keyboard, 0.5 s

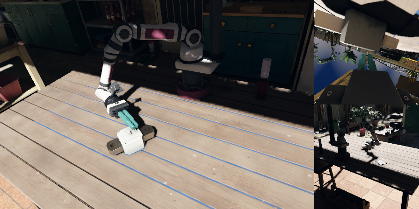R -172 563 650, 59 21 -78, 76 19 63, 6. Camera 650, -8 59 80, 99 14 0

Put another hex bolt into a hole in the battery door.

> a1 f2 i1 l1 x3
